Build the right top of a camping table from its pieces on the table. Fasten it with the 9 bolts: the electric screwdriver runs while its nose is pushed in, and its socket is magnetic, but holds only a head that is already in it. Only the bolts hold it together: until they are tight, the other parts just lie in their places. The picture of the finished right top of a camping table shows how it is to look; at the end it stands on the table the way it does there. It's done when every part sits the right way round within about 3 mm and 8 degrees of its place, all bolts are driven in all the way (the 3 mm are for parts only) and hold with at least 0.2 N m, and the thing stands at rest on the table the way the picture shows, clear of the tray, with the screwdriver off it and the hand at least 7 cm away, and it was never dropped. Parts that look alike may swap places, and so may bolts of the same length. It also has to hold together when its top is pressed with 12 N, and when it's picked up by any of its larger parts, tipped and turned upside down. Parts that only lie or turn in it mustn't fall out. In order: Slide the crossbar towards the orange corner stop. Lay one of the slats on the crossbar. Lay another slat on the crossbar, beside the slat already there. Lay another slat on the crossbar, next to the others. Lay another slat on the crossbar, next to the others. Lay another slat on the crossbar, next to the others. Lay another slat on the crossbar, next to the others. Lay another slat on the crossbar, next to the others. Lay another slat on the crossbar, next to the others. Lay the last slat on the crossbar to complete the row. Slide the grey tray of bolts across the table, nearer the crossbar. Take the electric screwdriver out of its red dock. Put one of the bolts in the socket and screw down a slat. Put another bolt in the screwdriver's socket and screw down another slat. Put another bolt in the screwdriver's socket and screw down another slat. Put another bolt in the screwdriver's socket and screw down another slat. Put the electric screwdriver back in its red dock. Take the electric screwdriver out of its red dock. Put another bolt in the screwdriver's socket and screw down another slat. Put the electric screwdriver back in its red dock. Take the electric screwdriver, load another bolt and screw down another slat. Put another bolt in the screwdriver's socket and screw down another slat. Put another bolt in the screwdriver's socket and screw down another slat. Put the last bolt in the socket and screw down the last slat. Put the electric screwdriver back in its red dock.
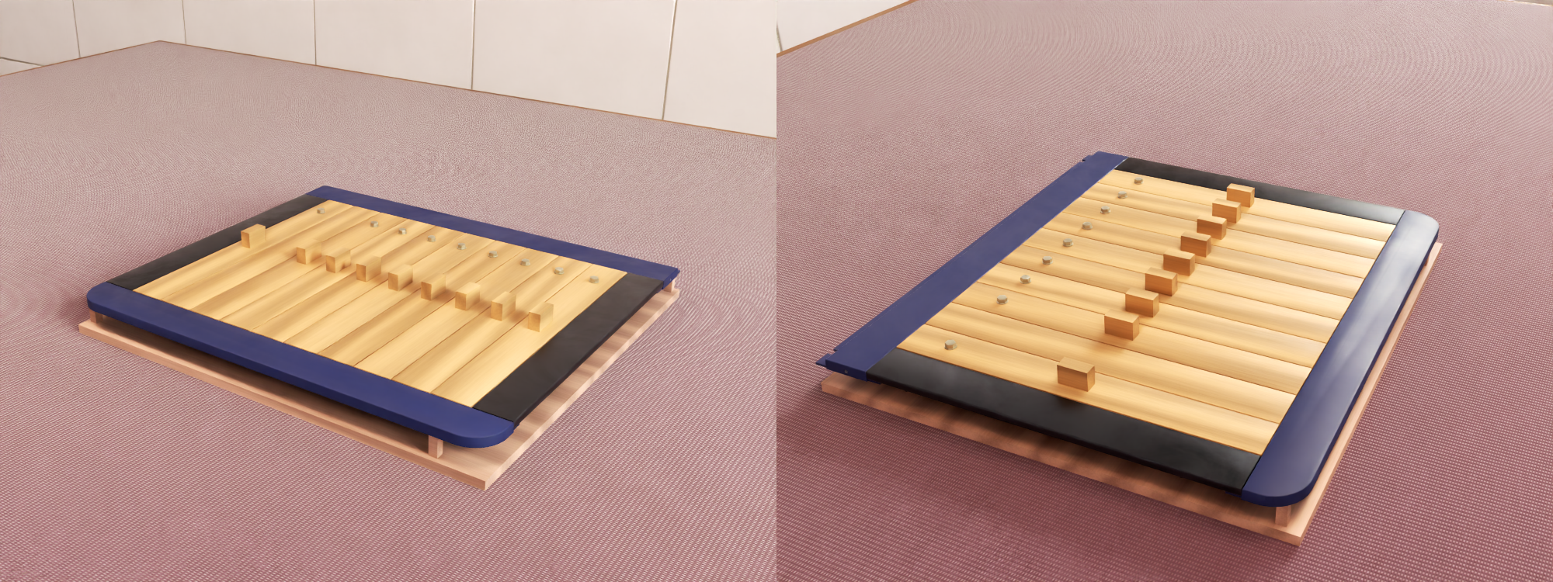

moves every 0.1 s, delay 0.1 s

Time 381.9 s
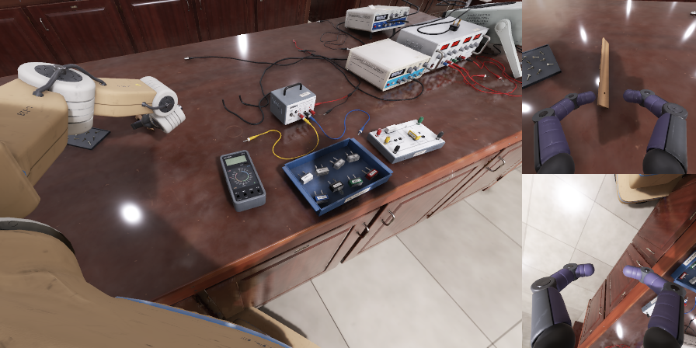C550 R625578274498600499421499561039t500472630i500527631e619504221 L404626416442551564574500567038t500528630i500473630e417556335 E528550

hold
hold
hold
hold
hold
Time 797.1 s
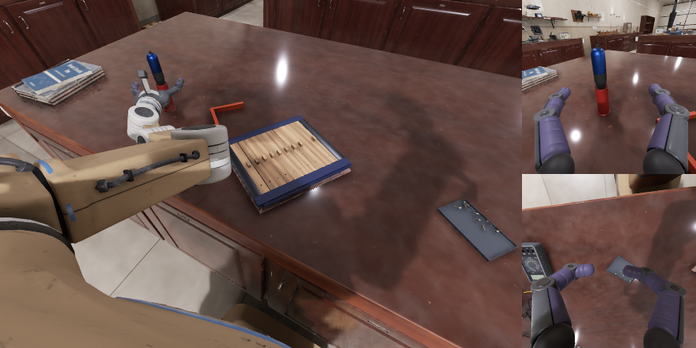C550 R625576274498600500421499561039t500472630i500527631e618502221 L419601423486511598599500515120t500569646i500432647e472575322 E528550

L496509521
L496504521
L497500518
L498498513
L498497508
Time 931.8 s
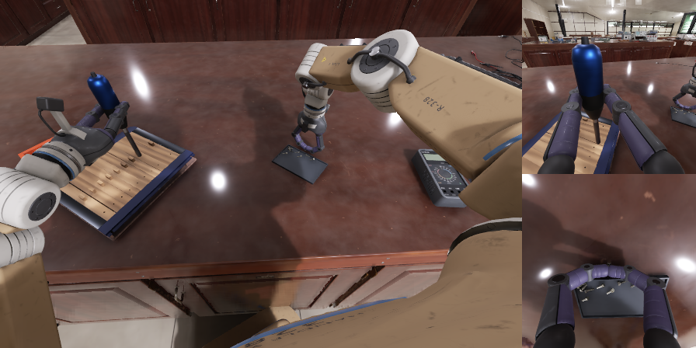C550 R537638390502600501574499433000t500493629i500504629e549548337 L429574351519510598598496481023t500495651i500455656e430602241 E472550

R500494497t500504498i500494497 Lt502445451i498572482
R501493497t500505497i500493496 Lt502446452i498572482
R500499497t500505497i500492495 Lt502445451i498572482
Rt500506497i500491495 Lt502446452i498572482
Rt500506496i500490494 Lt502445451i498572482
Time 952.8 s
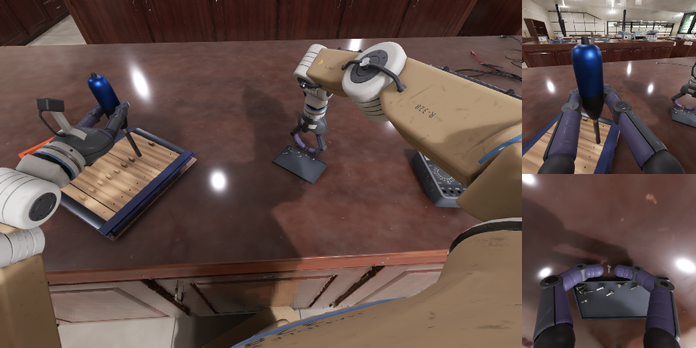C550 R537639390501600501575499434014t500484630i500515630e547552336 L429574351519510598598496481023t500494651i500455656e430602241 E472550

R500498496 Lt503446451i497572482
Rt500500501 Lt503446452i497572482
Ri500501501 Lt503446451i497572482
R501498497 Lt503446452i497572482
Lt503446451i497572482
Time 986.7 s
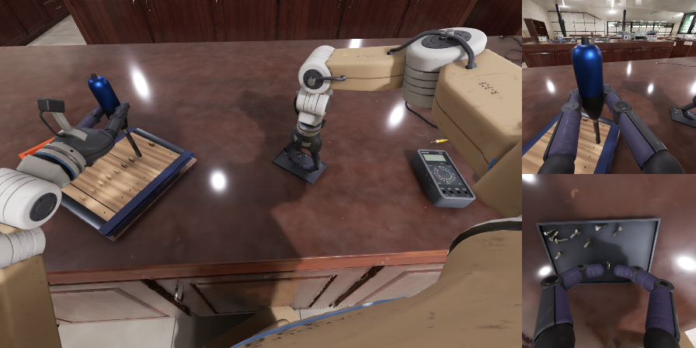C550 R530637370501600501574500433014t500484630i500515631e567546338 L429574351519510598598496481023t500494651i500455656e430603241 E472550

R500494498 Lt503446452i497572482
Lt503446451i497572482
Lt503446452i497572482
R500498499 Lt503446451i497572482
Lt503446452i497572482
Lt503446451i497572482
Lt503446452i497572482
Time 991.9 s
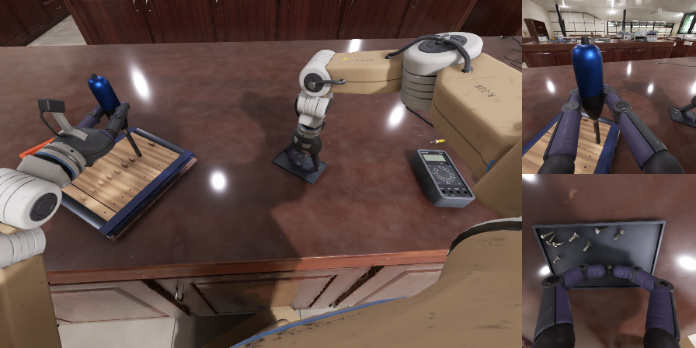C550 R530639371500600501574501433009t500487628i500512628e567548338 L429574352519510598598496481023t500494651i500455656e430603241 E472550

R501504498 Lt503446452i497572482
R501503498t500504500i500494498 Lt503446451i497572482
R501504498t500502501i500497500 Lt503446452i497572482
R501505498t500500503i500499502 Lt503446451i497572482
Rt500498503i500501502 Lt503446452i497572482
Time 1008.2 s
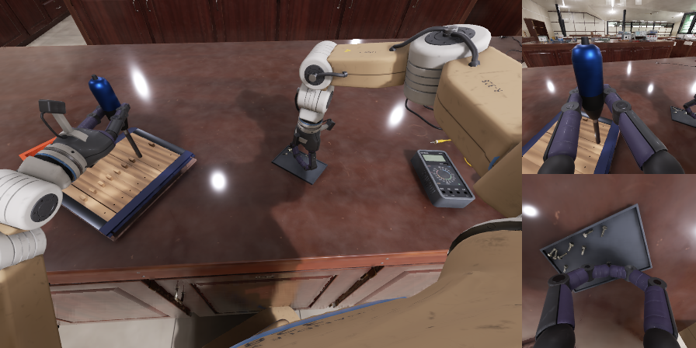C550 R530634370501600500540500408000t500493629i500506629e568544338 L429574351519510598598496481023t500494651i500455656e430603241 E472550

R500494498500547500500e496494500 Lt504446451i496572482
R499493498500549500500 Lt504446452i496572482e499501502
R500494498499550500500e497497501 Lt504446451i496572482
R501494499499551500500 Lt504446452i496572482e499501503
R500494499500552500500e496495500 Lt504446451i496572482
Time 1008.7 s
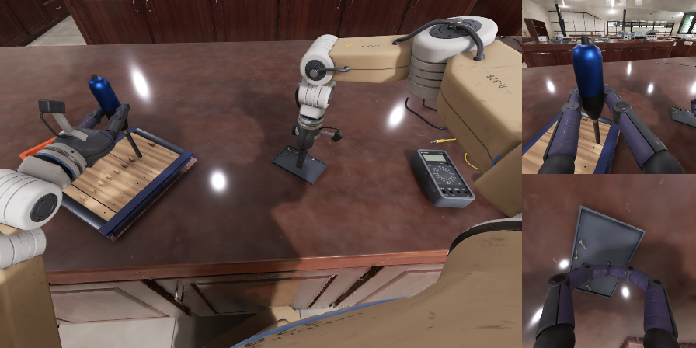C550 R530631370500600499457499410000t500493629i500506629e568541338 L429574351519510598598496481023t500494651i500455656e430602241 E472550

R500495498500551500500 Lt504446452i496572482
R500498498500552500500e497500500 Lt504446451i496572482
R500498499499551500500 Lt504446452i496572482e498502503
R500497499499552500500e497499500 Lt504446451i496572482
R499496498500551501500 Lt504446452i496572482e499496500
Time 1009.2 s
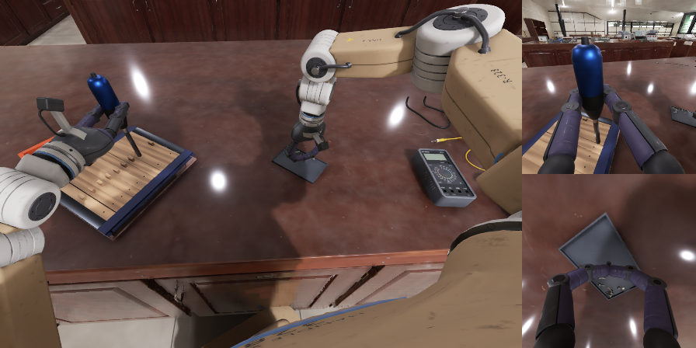C550 R530630370499600499402499481000t500493629i500506629e568540338 L429574351519510598598496481023t500494651i500455656e430602241 E472550

R499499497499548501500 Lt504446451i496572482
R495496499499544502500e495502500 Lt504446452i496572482
R491500498498540503500 Lt504446451i496572482e499500501
R484498500498537505500 Lt504446452i496572482
R478499499498533508500e498508500 Lt504446451i496572482
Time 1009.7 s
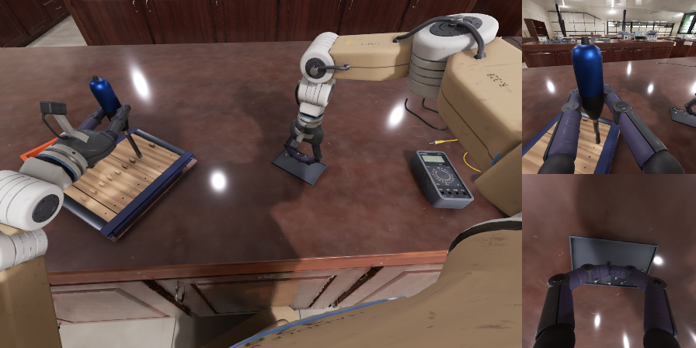C550 R528631371495600499420497561000t500493629i500506629e568542338 L429575352519510598598496481023t500494651i500455656e430603241 E472550

R472495500498528511500 Lt504446452i496572482
R466496500498523513500 Lt504446451i496572482
R462497500499518515500 Lt504446452i496572482
R458496501499515517500 Lt504446451i496572482
R459496500499514517500 Lt504446452i496572482
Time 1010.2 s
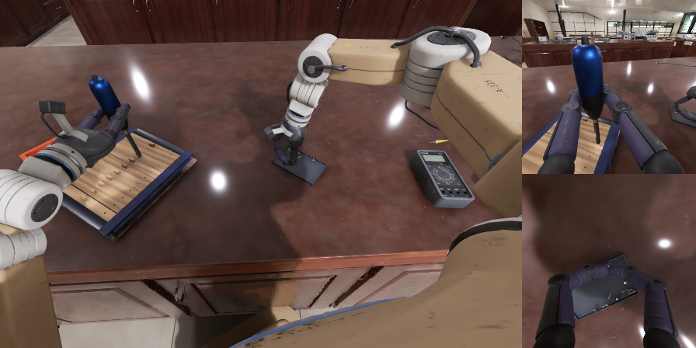C550 R510630372473596502463487592000t500493629i500506629e568548338 L429575351519510598598496481023t500494651i500455656e430603241 E472550

R459496500500513516500 Lt504446451i496572482
R458496500500513516500 Lt504446452i496572482
R458496500500513517500 Lt504446451i496572482
R459497500500513517500 L500498499t504446452i496572482
R463497500500511515500 L500499502499500499500t504446451i496572482
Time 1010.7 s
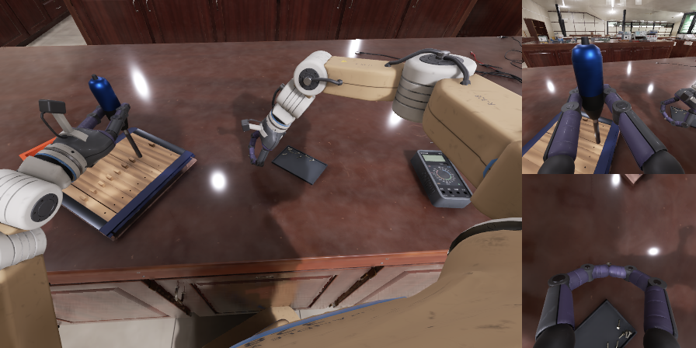C550 R488629373448585510490482598000t500494629i500506629e567557336 L429575351519510598598496481023t500494651i500455656e430603241 E472550

R464497500500511514500 L500500505499500498500t504446452i496572482
R464497500500511514500 L499501510498500497500t504446451i496572482
R463498499500511514500 L499502515497500496500t504446452i496572482e492492513
R464498499500511514500 L499504521495500494500t504446451i496572482e487488516
R465497499500511514500 L499506525494499492500t504446452i496572482
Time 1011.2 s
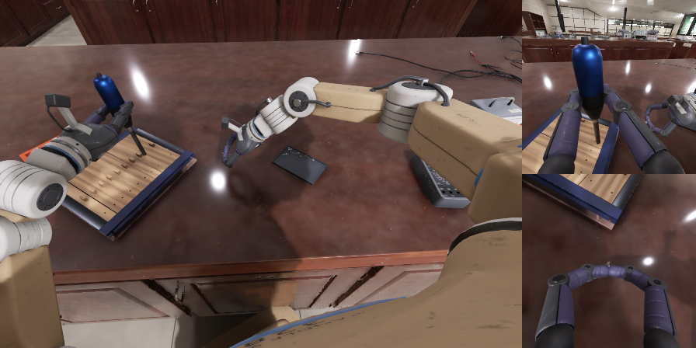C550 R471628374433572520513484598000t500494629i500506629e564564335 L429576356520512597598491481023t500494651i500455656e429600244 E472550

R466497499500511513500i500496497e484517493 L499507530493499491500t504446451i496572482
R467498498500510513500 L499509533492499490500t504446452i496572482
R470498499501509512500i500495497 L499509531493499491500t504446451i496572482
R471498499501509511500 L500509527494499492500t504446452i496572482
R473498499501509511500e478522486 L499509521495499493500t504446451i496572482
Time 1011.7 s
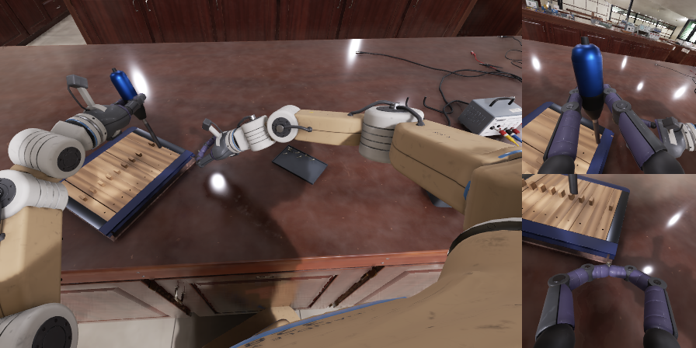C550 R452627375423554534535491593000t500494629i500506629e554575330 L429582374522522595595471485023t500494651i500455656e426587257 E472550

R474499498500509510500 L499509516495500495500t504446452i496572482
R478501498500507508500 L500509511496500496500t504446451i496572482
R481501498501506507500 L500510508t504446452i496572482
R486502498501505505500 L500509503499499499500t504446451i496572482
R489503498501504504500 L500508500t504446452i496572482
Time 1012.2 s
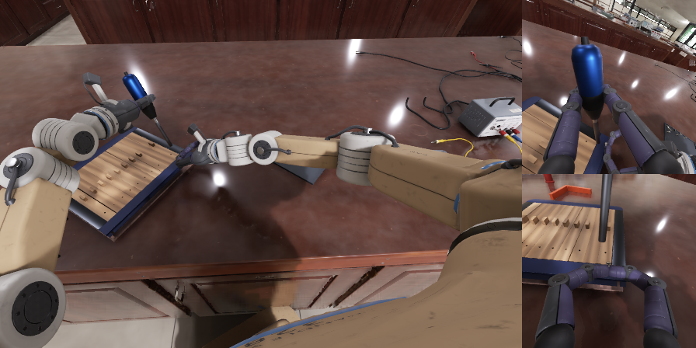C550 R440628375421543544548498588000t500494629i500505629e545583324 L429588382524526594592463487023t500494651i500455656e425579262 E472550

R493504499500502503500 L500507498t504446451i496572482
R496503499500501502500 L500505498500500500500t504446452i496572482
R498501499 L500503498t504446451i496572482
R500501498501501500500 Lt504446452i496572482
L500498497t504446451i496572482
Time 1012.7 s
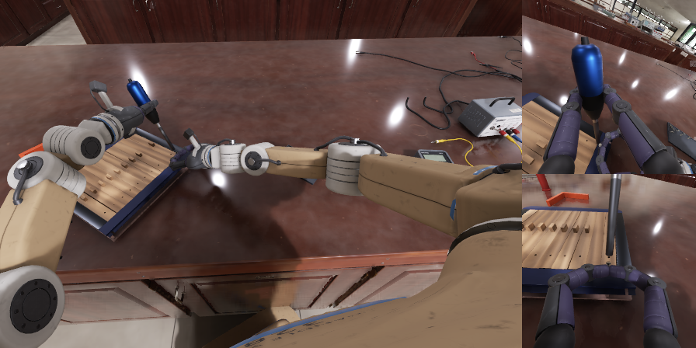C550 R437630375421540546550500586000t500494629i500505629e542584321 L429592383523526594592462488023t500494651i500455656e425579262 E472550

L500498497t504446452i496572482
Lt504446451i496572482
Lt504446452i496572482
Lt504446451i496572482
Lt504446452i496572482
R500498499 Lt504446451i496572482
Lt504446452i496572482
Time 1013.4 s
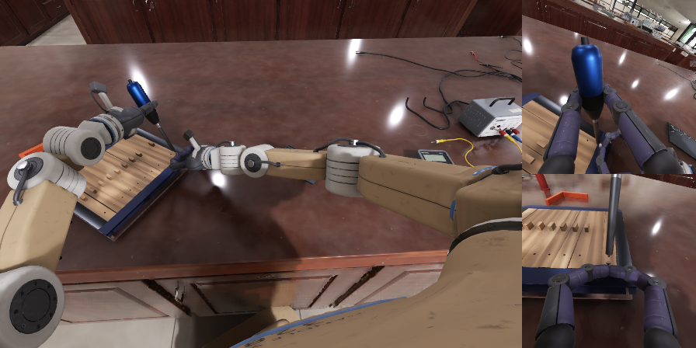C550 R437630375421540547551499586000t500494629i500505629e541585321 L429592382523527594592462488023t500494651i500455656e425579262 E472550

Lt504446451i496572482
Lt504446452i496572482
Lt504446451i496572482
Lt504446452i496572482
Lt504446451i496572482
Lt504446452i496572482
Lt504446451i496572482
Lt504446452i496572482
Lt504446451i496572482
Lt504446452i496572482
Lt504446451i496572482
Lt504446452i496572482
Lt504446451i496572482
Lt504446452i496572482
Lt504446451i496572482
Lt504446452i496572482
Lt504446451i496572482
Lt504446452i496572482
R501498498 Lt504446451i496572482
Lt504446452i496572482
R502499498 Lt504446451i496572482
R502500498 Lt504446452i496572482
R501501498 Lt504446451i496572482
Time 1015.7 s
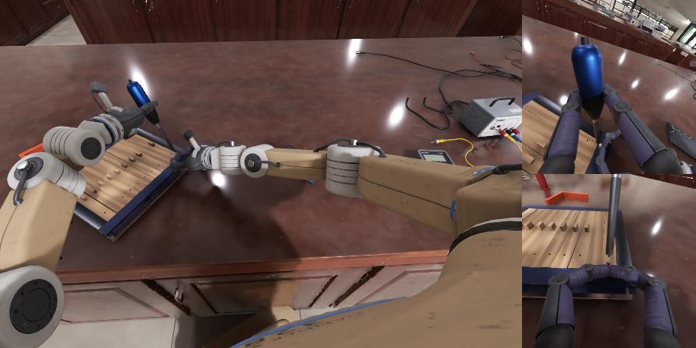C550 R437631375421540547551499586000t500494629i500505629e542585321 L429592382523527594592462488023t500494651i500455656e425579262 E472550

R501501498 Lt504446452i496572482
Lt504446451i496572482
R500499499 Lt504446452i496572482
R500500499 Lt504446451i496572482
Lt504446452i496572482
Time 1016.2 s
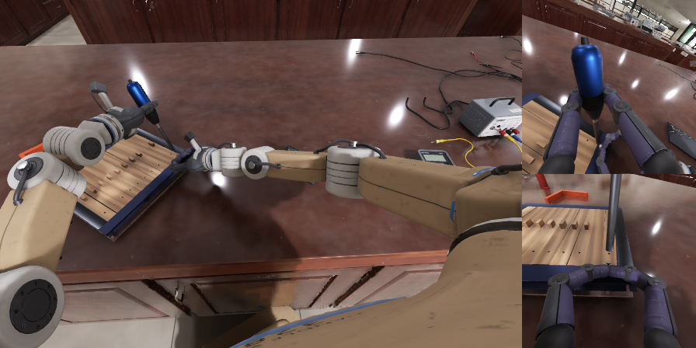C550 R438632375421540547551499586000t500494629i500505629e541585321 L429592382523527594592462488023t500494651i500455656e425579262 E472550

R501500498 Lt504446451i496572482
Lt504446452i496572482
R500500499 Lt504446451i496572482
Lt504446452i496572482
R501498499 Lt504446451i496572482
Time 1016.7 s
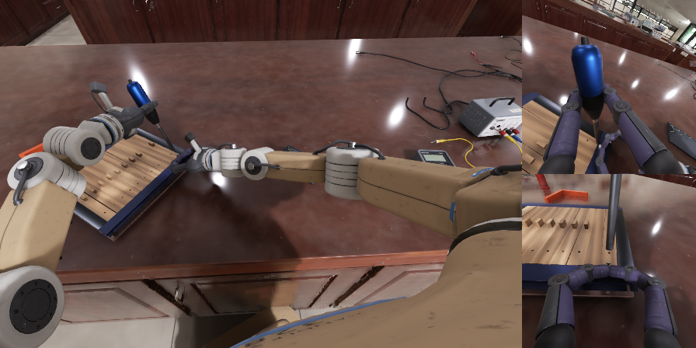C550 R438632375421540547551499586000t500494629i500505629e541586320 L429592382523526594592462488023t500494651i500455656e425579262 E472550

Lt504446452i496572482
Lt504446451i496572482
Lt504446452i496572482
Lt504446451i496572482
Lt504446452i496572482
Lt504446451i496572482
Lt504446452i496572482
Lt504446451i496572482
Lt504446452i496572482
R500497498 Lt504446451i496572482
Lt504446452i496572482
Lt504446451i496572482
Lt504446452i496572482
Lt504446451i496572482
Lt504446452i496572482
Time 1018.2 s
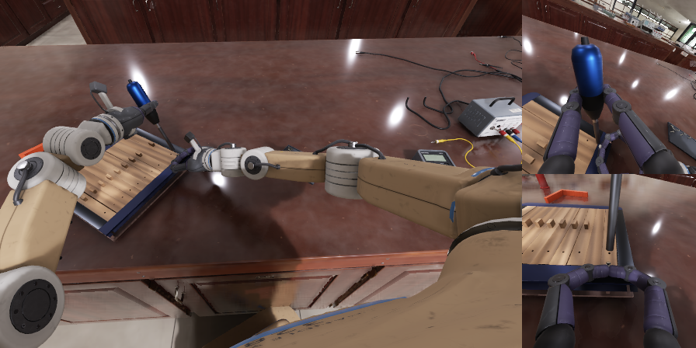C550 R438632375421540547551499586000t500494629i500505629e541586320 L429592382523527594592462488023t500494651i500455656e425579262 E472550

Lt504446451i496572482
Lt504446452i496572482
Lt504446451i496572482
Lt504446452i496572482
Lt504446451i496572482e490495501
Lt504446452i496572482e483494500
Lt504446451i496572482e482492500
Lt504446452i496572482e483491501
Lt504446451i496572482e484490501
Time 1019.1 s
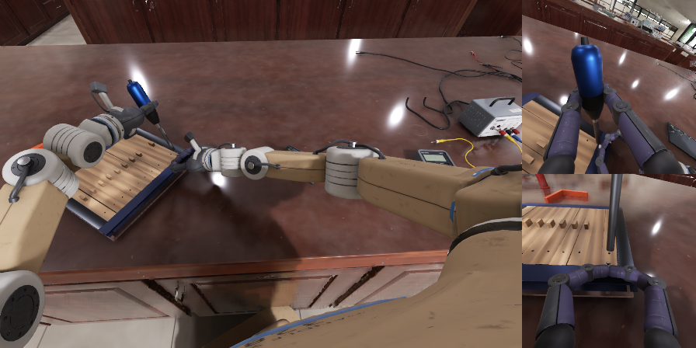C550 R438632375421540547551499586000t500494629i500505629e541586320 L429592382523526594592462488023t500494651i500455656e420579262 E472550

R501498499 Lt504446452i496572482e484489501
Lt504446451i496572482e486488502
Lt504446452i496572482e487487502
Lt504446451i496572482e488486502
Lt504446452i496572482e489486503
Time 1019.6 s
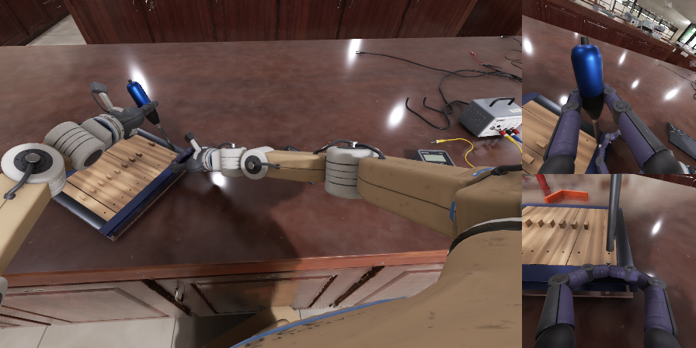C550 R438632375421540547551499586000t500494629i500505629e541585321 L429592382523526594592462488023t500494651i500455656e411574261 E472550

Lt504446451i496572482
Lt504446452i496572482
Lt504446451i496572482
Lt504446452i496572482
Lt504446451i496572482
Lt504446452i496572482
Lt504446451i496572482
Lt504446452i496572482
Lt504446451i496572482
Lt504446452i496572482
Lt504446451i496572482
Lt504446452i496572482
Lt504446451i496572482
Lt504446452i496572482
Lt504446451i496572482
Lt504446452i496572482
Lt504446452i496572482
Lt504446452i496572482
Lt504446452i496572482
Lt504446452i496572482
Lt504446452i496572482
Lt504446452i496572482
Lt504446452i496572482
Lt504446452i496572482
Lt504446452i496572482
Lt504446452i496572482
Lt504446452i496572482
L501498497t504446452i496572482
L502500496t504446452i496572482
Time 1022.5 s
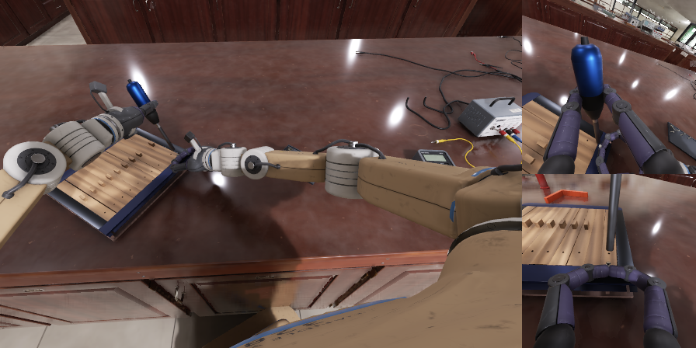C550 R438632375421540547551499586000t500494629i500505629e541585321 L429592382523526594592462488023t500494651i500455656e409572261 E472550

L503502496t504446452i496572482
L503502496t504446452i496572482
L504502496t504446452i496572482e506504501
L503502496t504446452i496572482
L503501496t504446452i496572482
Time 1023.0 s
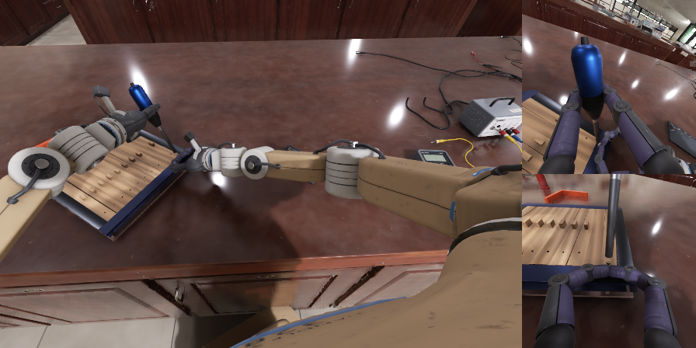C550 R438632375421540547551499586000t500494629i500505629e541585321 L430594381523526594592462488023t500494651i500455656e409574260 E472550

L501500497t504446452i496572482e506502501
L501500497t504446452i496572482
R501498498 L502500497t504446452i496572482
L502500497t504446452i496572482
L502501498t504446452i496572482e507501502
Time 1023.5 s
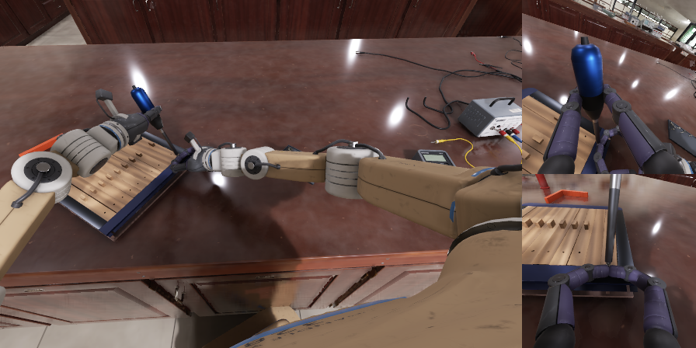C550 R438632375421540547551499586000t500494629i500505629e541585321 L431595381523526594592462488023t500494651i500455656e411576260 E472550

L502501498t504446453i496572482
L502501497t504446452i496572482
L501500497t504446453i496572482
L501501497t504446452i496572482
R500497499 L501502497t504446453i496572482
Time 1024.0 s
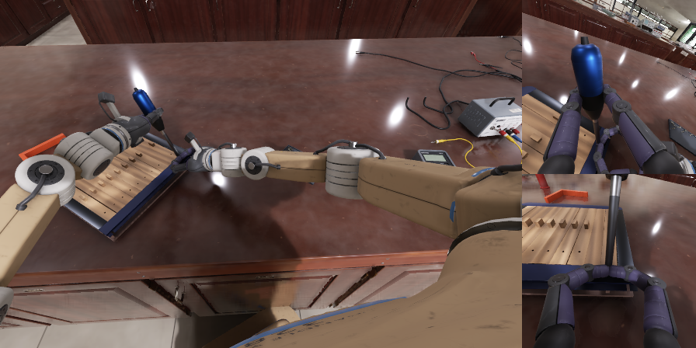C550 R438632375421540547551499586000t500493629i500505629e542586321 L431597381523526594592462488023t500494651i500455656e412578259 E472550

L502503496t504446452i496572482
Lt504446453i496572482
Lt504446452i496572482
Rt500502500i500494496 Lt504446453i496572482
Ri500495496 Lt504446452i496572482
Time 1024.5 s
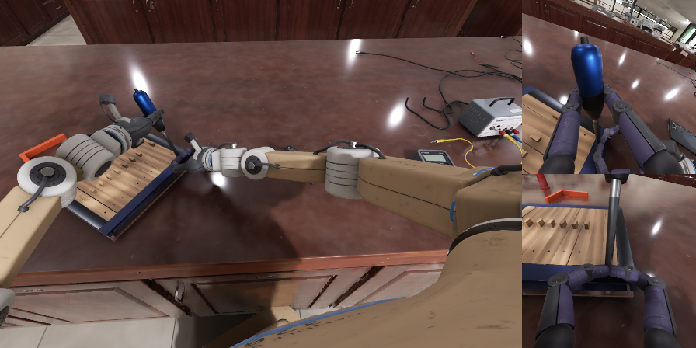C550 R438632375421540547551499586000t500493629i500505629e541586321 L432597381523526594592463488023t500494651i500455656e412579259 E472550

L501500498t504446453i496572482
Rt500503499i500494495 L500497499t504446452i496572482
Rt500503499i500496497 L500497499t504446453i496572482
Rt500503498i500498500 Lt504446452i496572482
Lt504446453i496572482
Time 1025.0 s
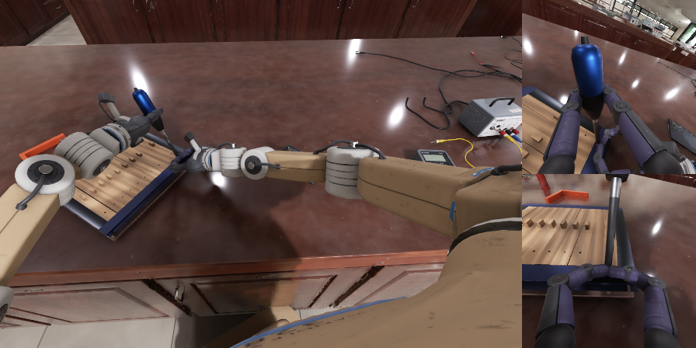C550 R438632375421540547551499586000t500492630i500504628e541586321 L431597381523526594592463488023t500494651i500455656e412578260 E472550

Lt504446452i496572482
Lt504446453i496572482
Lt504446452i496572482
Lt504446453i496572482
Lt504446452i496572482
Lt504446453i496572482
Lt504446452i496572482
Lt504446453i496572482
Lt504446452i496572482
Lt504446453i496572482
Lt504446452i496572482
Lt504446453i496572482
Lt504446452i496572482
Lt504446453i496572482
Lt504446452i496572482
Lt504446453i496572482
Ri500499500 Lt504446452i496572482
Rt500499499i500503501 L500498498t504446453i496572482
Rt500495500i500508502 Lt504446452i496572482
Rt500492500i500510502 Lt504446453i496572482
Rt500493501 Lt504446452i496572482
Lt504446453i496572482
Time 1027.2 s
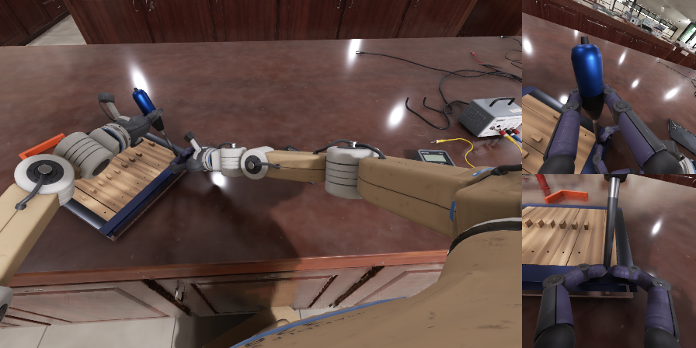C550 R438632375421540547551499586009t500486630i500512630e541585321 L431597381523527593592462488023t500494651i500455656e412578259 E472550

Rt500499500 Lt504446452i496572482
Lt504446453i496572482
L500497498t504446452i496572482
L500496499t504446453i496572482
L499495499t504446452i496572482
L498493500501500501500t504446453i496572482
L497492499501500502500t504446452i496572482
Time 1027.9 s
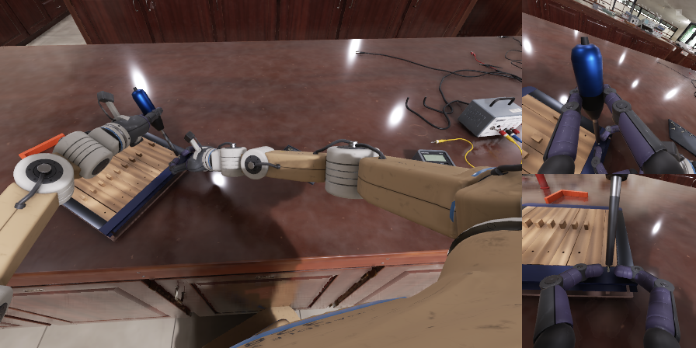C550 R438632375421540547551499586014t500484630i500515630e541585321 L431596381523527594592462488023t500494651i500455656e412577260 E472550

L499491498502500503500t504446453i496572482
L501492497504500505500t504446452i496572482
R501497499 L504492495506500508500t504446453i496572482
L506493493507500510500t504446452i496572482
R500497500 L509495493508500511500t504446453i496572482
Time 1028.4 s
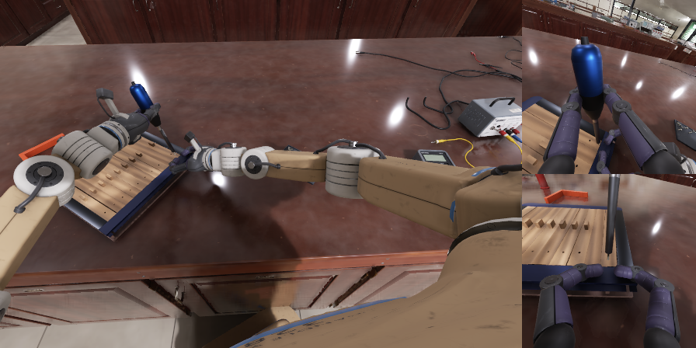C550 R438632375421540547551499586014t500484630i500515630e542585321 L431593380521521595595474485023t500494651i500455656e411580258 E472550

R500497499500499500500 L509497493508500511500t504446452i496572482
L508499493508500510500t504446453i496572482
R501498499 L506500494507500509500t504446452i496572482
L505501495506500507500t504446453i496572482
L504500496505500506500t504446452i496572482
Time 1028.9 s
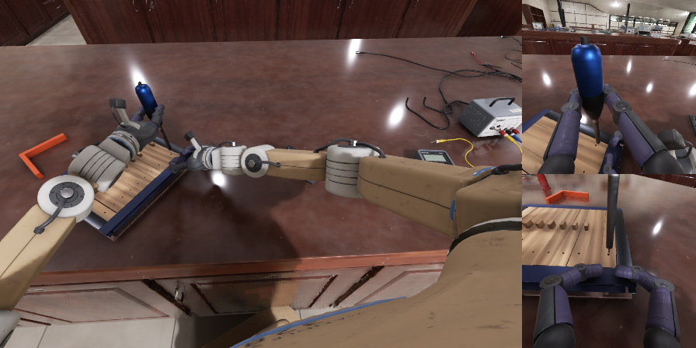C550 R438631375421540546550499586014t500484630i500515630e541585321 L435593378518513597598491483023t500494651i500455656e412584255 E472550

L502501498t504446453i496572482
Lt504446452i496572482
Lt504446453i496572482
L500498498t504446452i496572482
L500498498500500501500t504446453i496572482
Lt504446452i496572482
Lt504446453i496572482
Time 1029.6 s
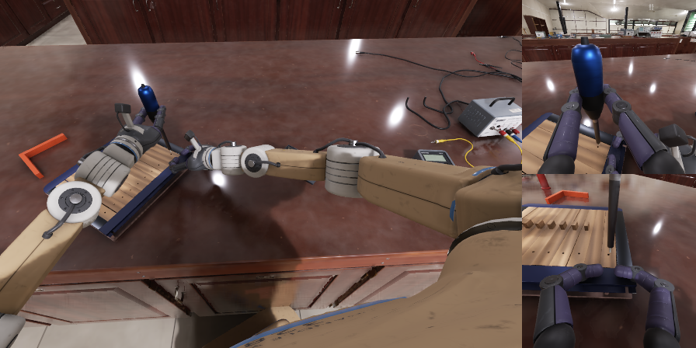C550 R438631375421540546550499586014t500484630i500515630e541585321 L435594378517511598598496483023t500494651i500455656e413585254 E472550

Lt504446452i496572482
Lt504446453i496572482
Lt504446452i496572482
Lt504446453i496572482
Lt504446452i496572482
Lt504446453i496572482
Lt504446452i496572482
Lt504446453i496572482
Lt504446452i496572482
Lt504446453i496572482
Lt504446452i496572482
Lt504446453i496572482
Lt504446452i496572482
Lt504446453i496572482
Lt504446452i496572482
Lt504446453i496572482
Lt504446452i496572482
Lt504446453i496572482
Lt504446452i496572482
Lt504446453i496572482
Lt504446452i496572482
Lt504446453i496572482
Lt504446452i496572482
Lt504446453i496572482
Lt504446452i496572482
Lt504446453i496572482
Lt504446452i496572482
Lt504446453i496572482
Lt504446452i496572482
Lt504446453i496572482
Lt504446452i496572482
Lt504446453i496572482
Lt504446452i496572482
Lt504446453i496572482
Lt504446452i496572482
Lt504446453i496572482
Lt504446452i496572482
Lt504446453i496572482
Lt504446452i496572482
Lt504446453i496572482
Lt504446452i496572482
Lt504446453i496572482
Lt504446452i496572482
L500498498t504446453i496572482
L499499497t504446452i496572482
L498500497t504446453i496572482
L499501497t504446452i496572482
L500502498t504446453i496572482
L500502498t504446452i496572482
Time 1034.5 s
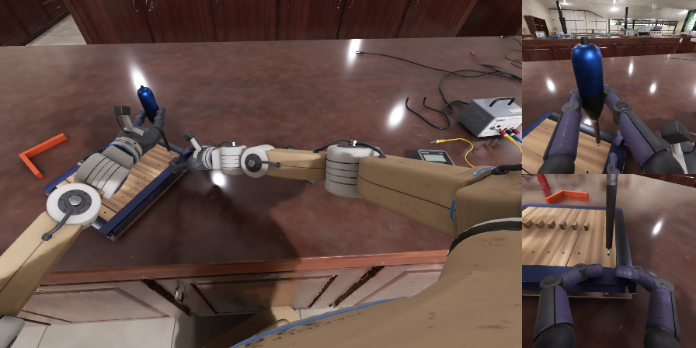C550 R438631375421540546550499586014t500484630i500515630e541585321 L435595377517511598598496483023t500494651i500455656e413586254 E472550

L500501498t504446453i496572482
L500501498t504446452i496572482
L500501499t504446453i496572482
L501500499t504446452i496572482
L501500498t504446453i496572482
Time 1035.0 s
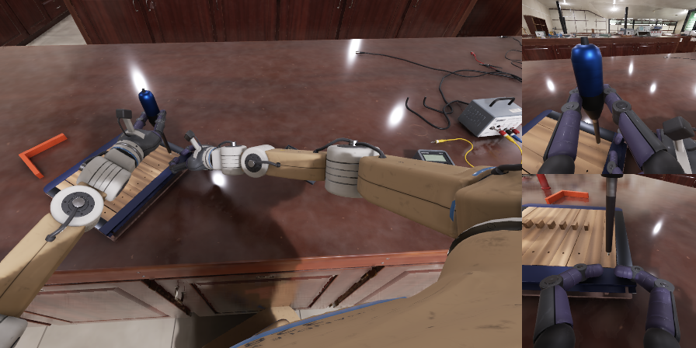C550 R438631375421540546550499586014t500484630i500515630e541585321 L435597377517511598598496483023t500494651i500455656e413586254 E472550

L501500498t504446452i496572482
Lt504446453i496572482
L500499499t504446452i496572482
L500499498t504446453i496572482
Lt504446452i496572482
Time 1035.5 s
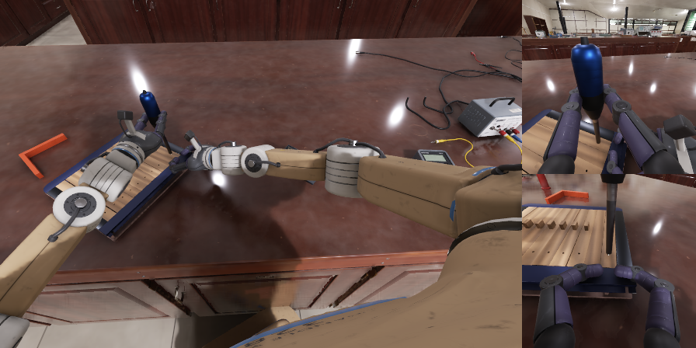C550 R438631375421540546550499586014t500484630i500515630e541585321 L435598378517511598598496483023t500494651i500455656e414586254 E472550

Lt504446453i496572482
Lt504446452i496572482
Lt504446453i496572482
Lt504446452i496572482
Lt504446453i496572482
Lt504446452i496572482
Lt504446453i496572482
Lt504446452i496572482
Lt504446453i496572482
Lt504446452i496572482
L500501499t504446453i496572482
L500503499t504446452i496572482
L500504498t504446453i496572482
L500504498t504446452i496572482
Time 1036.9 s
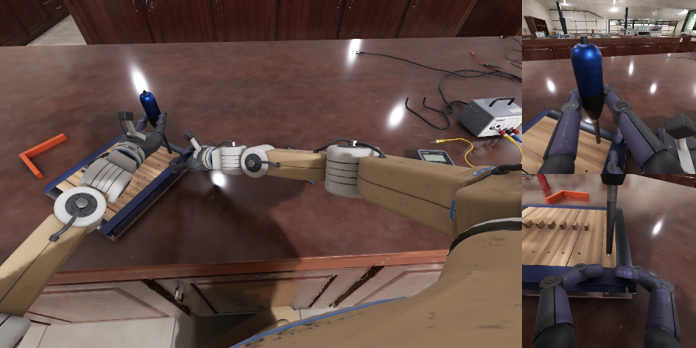C550 R438631376421540546550499586014t500484630i500515630e541585321 L435598378517510598598496483023t500494651i500455656e414586254 E472550

L500505498t504446453i496572482
Lt504446452i496572482
Lt504446453i496572482
L500504498t504446452i496572482
Lt504446453i496572482
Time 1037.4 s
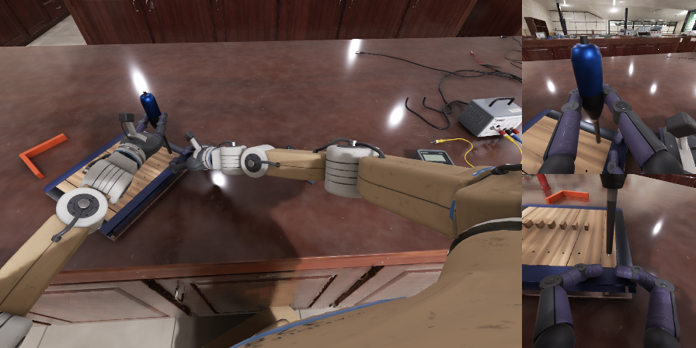C550 R438631376421540546550499586014t500484630i500515630e541585321 L435599378517510598598496483023t500494651i500455656e414587254 E472550

Lt504446452i496572482
L500504498t504446453i496572482
Lt504446452i496572482
Lt504446453i496572482
Lt504446452i496572482
